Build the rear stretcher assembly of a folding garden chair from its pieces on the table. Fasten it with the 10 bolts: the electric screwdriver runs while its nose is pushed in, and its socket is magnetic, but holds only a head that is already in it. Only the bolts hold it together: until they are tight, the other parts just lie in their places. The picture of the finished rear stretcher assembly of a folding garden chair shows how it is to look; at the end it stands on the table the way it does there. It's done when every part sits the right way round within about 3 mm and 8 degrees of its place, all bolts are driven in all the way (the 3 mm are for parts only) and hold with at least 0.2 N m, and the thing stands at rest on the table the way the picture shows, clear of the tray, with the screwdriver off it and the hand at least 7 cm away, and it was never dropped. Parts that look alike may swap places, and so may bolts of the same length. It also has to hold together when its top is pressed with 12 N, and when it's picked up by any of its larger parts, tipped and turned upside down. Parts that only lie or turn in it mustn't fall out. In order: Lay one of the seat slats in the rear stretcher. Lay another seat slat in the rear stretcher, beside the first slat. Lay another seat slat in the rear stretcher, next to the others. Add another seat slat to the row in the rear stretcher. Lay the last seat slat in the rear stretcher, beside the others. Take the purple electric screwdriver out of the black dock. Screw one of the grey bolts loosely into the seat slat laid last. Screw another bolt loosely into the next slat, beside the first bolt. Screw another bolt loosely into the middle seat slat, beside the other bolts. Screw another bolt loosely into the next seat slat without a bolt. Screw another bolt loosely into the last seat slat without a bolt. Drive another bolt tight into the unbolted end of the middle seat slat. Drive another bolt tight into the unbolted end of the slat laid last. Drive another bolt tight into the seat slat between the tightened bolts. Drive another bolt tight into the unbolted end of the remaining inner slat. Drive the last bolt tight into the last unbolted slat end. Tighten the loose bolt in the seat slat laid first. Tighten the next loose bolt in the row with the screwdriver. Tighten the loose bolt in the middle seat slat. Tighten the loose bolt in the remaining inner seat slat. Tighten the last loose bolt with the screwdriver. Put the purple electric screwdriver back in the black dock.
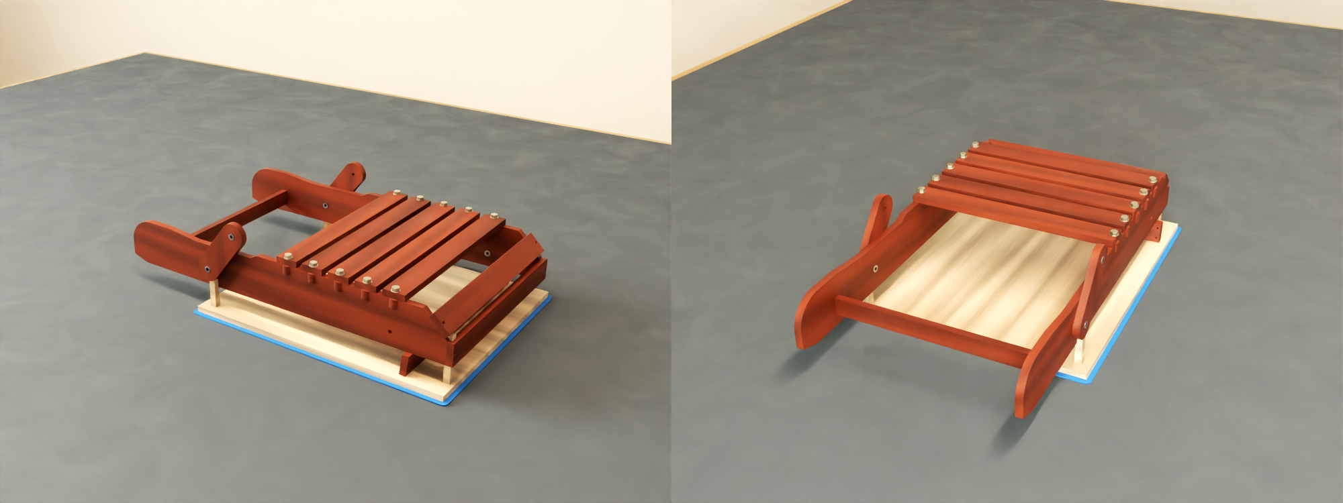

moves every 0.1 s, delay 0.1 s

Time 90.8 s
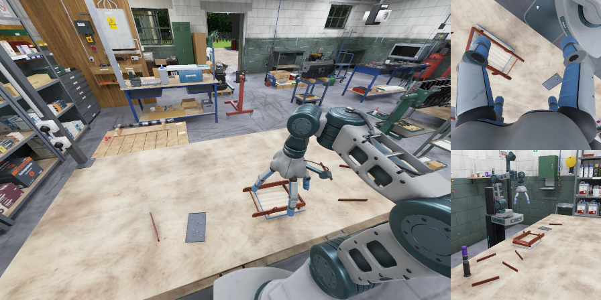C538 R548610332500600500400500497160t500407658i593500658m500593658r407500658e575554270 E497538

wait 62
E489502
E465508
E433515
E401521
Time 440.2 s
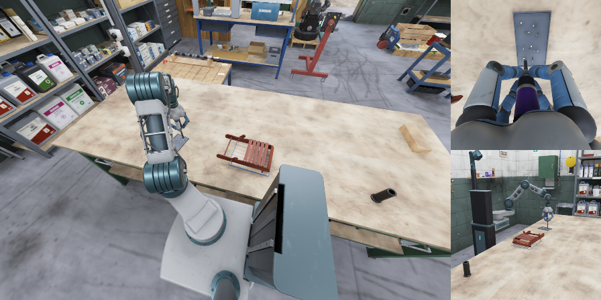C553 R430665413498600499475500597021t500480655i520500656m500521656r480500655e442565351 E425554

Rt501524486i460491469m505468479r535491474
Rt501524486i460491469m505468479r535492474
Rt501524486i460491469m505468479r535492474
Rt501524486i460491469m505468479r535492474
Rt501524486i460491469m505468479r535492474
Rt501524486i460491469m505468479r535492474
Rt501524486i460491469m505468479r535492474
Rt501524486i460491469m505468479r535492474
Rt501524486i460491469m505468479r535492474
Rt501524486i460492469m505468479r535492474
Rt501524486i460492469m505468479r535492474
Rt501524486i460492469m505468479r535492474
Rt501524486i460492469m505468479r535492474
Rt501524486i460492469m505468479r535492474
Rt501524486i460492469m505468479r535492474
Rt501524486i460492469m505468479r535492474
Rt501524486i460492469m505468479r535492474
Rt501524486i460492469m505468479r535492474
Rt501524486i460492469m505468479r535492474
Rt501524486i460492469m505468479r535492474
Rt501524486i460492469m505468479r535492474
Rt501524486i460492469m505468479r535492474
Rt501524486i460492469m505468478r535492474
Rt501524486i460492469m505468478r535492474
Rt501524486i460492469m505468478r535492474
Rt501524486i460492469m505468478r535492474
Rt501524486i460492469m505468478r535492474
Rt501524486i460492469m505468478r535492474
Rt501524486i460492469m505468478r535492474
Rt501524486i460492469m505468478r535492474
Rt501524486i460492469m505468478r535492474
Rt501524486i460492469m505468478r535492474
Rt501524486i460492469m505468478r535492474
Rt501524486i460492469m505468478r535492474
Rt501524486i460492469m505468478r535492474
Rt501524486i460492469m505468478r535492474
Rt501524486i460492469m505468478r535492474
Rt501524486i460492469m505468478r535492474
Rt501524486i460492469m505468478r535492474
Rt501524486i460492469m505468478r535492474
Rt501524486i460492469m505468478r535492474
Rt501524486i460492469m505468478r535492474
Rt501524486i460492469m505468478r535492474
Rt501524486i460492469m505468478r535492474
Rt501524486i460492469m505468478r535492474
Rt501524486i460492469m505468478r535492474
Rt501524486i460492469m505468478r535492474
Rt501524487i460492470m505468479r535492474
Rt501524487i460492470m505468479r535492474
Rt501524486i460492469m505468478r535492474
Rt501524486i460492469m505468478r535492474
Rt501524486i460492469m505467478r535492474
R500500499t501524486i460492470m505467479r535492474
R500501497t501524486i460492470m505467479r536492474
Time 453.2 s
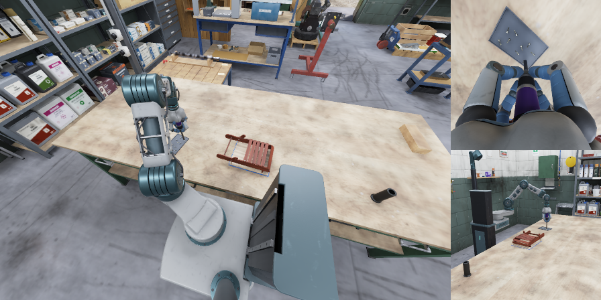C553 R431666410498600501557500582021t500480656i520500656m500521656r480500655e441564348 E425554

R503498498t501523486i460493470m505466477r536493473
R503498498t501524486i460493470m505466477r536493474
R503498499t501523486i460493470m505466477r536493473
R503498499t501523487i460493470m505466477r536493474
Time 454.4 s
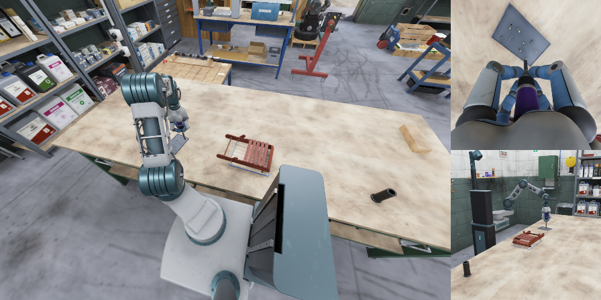C553 R434664409498600501557500582021t500480656i520500656m500520656r480500655e442563346 E425554

R506496502t501523486i460493470m505466477r536493473
R507497502t501523487i460493470m505466477r536493474
R506498501t501523487i460493470m505466477r536493474
R503498500t501523486i460493470m505466477r536493473
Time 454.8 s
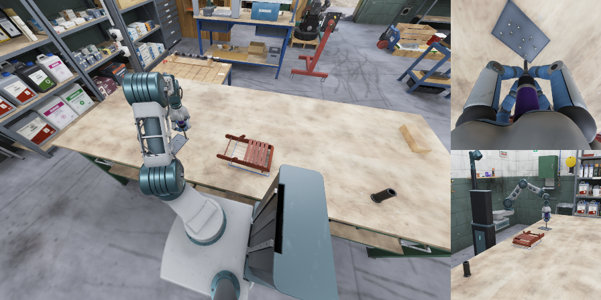C553 R436663410498600501557500582021t500480656i520500656m500521656r480500655e443563346 E425554

R501498500t501524486i460493470m505466477r536493473
Rt501523486i460493470m505466477r536493473
Rt501523487i460493470m505466477r536493474
Rt501523487i460493470m505466477r536493474
Rt501523486i460493470m505466477r536493473
Rt501524486i460493470m505466477r536493473
Rt501523486i460493470m505466477r536493473
Rt501523487i460493471m505466477r536493474
Rt501523487i460493471m505466477r536493474
Rt501523487i460493470m505466477r536493474
Rt501524486i460493470m505466477r536493473
Rt501524486i460493470m505466476r536494473
Rt501523486i460493470m505466476r536494473
Rt501523487i460493471m505466477r536494474
Rt501523487i460493471m505466477r536494474
Rt501523486i460493470m505466476r536494473
Rt501524486i460493470m505466476r536494473
Rt501524486i460493470m505466476r536494473
Rt501523486i460493470m505466476r536494473
Rt501523487i460493471m505466477r536494474
Rt501523486i460493470m505466476r536494473
Rt501524486i460493470m505466476r536494473
Rt501524486i460493470m505466476r536494473
Rt501523486i460493470m505466476r536494473
Rt501523487i460493471m505466477r536494474
Rt501523486i460493470m505466476r536494473
Rt501524486i460493470m505466476r536494473
Rt501524486i460493470m505466476r536494473
Rt501523486i460493470m505466476r536494473
Rt501523487i460493470m505466476r536494473
Rt501523486i460493470m505466476r536494473
Rt501523486i460493470m505466476r536494473
Rt501523486i460493470m505466476r536494473
Rt501523486i460493470m505466476r536494473
Rt501523486i460493470m505466476r536494473
Rt501523486i460493470m505466476r536494473
Rt501523486i460493470m505466476r536494473
Rt501523486i460493470m505466476r536494473
Rt501523486i460493470m505466476r536494473
Rt501523486i460493470m505466476r536494473
Rt501523486i460493470m505466476r536494473
Rt501523486i460494470m505466476r536494473
Rt501523486i460494470m505466476r536494473
Rt501523486i460494470m505466476r536494473
Rt501523486i460494470m505466476r536494473
Rt501523486i460494470m505465476r536494473
Rt501523486i460494470m505465476r536494473
Rt501523486i460494470m505465476r536494473
Rt501523486i460494470m505465476r536494473
Rt501523486i460494470m505465476r536494473
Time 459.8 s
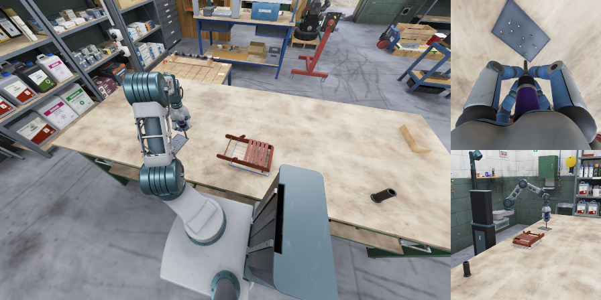C553 R436663410498600501557500582021t500480656i520500656m500520656r480500655e444562346 E425554

Rt501523486i460494470m505465476r536494473
Rt501523486i460494470m505465476r536494473
Rt501523486i460494470m505465476r536494473
Rt501523486i460494470m505465476r536494473
Rt501523486i460494470m505465476r536494473
Rt501523486i460494470m505465476r536494473
Rt501523486i460494470m505465476r536494473
Rt501523486i460494470m505465476r536494473
Rt501523487i460494470m505465476r536494473
Rt501523487i460494470m505465476r536494473
Rt501523486i460494470m505465476r536494473
Rt501523486i460494470m505465476r536494473
Rt501523486i460494470m505465476r536494473
Rt501523487i460494470m505465476r536494473
Rt501523487i460494470m505465476r536494473
R499500500t501523487i460494470m505465476r536494473
R496501501t501523486i460494470m505465476r536494473
R493502501t501523486i460494470m505465476r536494473
R492502500t501523487i460494470m505465476r536494473
R492502499t501523487i460494470m505465476r536494473
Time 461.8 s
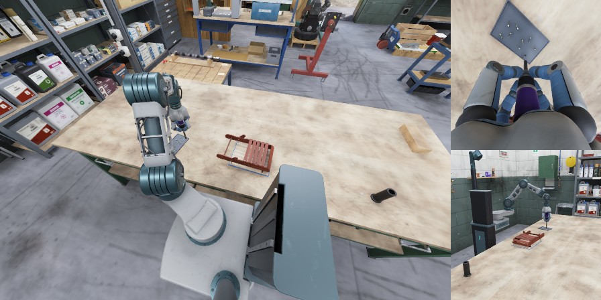C553 R435664410498600501557500582021t500480656i520500656m500520656r480500655e443563347 E425554

R493502500t501523487i460494470m505465476r536494473
R493502500t501523486i460494470m505465476r536494473
R494502500t501523486i460494470m505465476r536494473
R493502500t501523487i460494471m505465476r536494473
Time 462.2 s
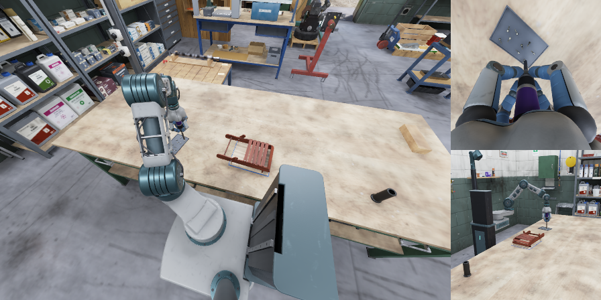C553 R431665410498600501557500582021t500480656i520500656m500520656r480500655e441564347 E425554

R493502500t501523487i460494470m505465476r536494473
R494502500t501523487i460494470m505465476r536494473
R497502500t501523487i460494470m505465476r536494473
R500502500t501523487i460494471m505465476r536494473
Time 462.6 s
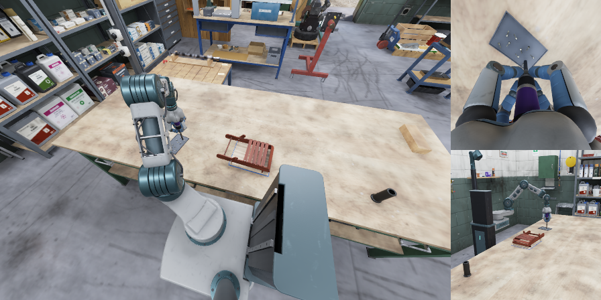C553 R429667410498600501557500582021t500480656i520500656m500520656r480500655e440565348 E425554

R501501500t501523487i460494471m505465476r536494473
R502501500t501523487i460494470m505465476r536494473
R503500500t501523487i460494470m505465476r536494473
R503499500t501523486i460494470m505465476r536494473
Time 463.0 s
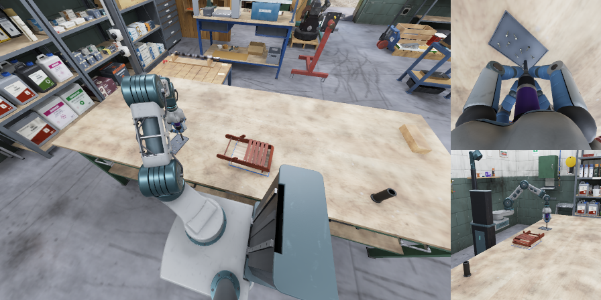C553 R429668410498600501557500582021t500480656i520500656m500520656r480500655e440565348 E425554

R503499499t501523486i460494470m505465476r536494473
R503498499t501523487i460494471m505465476r536494473
R502497500t501523487i460494471m505465476r536494473
R503496500t501523487i460494471m505465476r536494473
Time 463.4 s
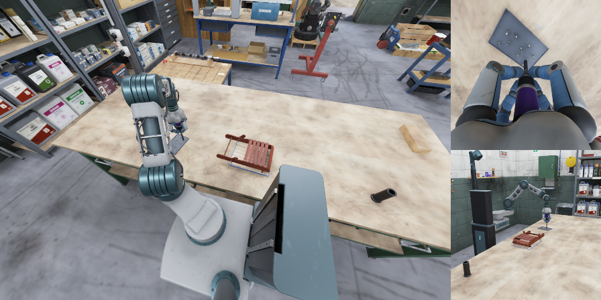C553 R430667410498600501557500582021t500480656i520500656m500520656r480500655e441565348 E425554

R503496499t501523487i460494471m505465476r536494473
R503496498t501523487i460494471m505465476r536494473
R502497498t501523487i461494471m505465476r536494473
R502497498t501523487i461494471m505465476r536494473
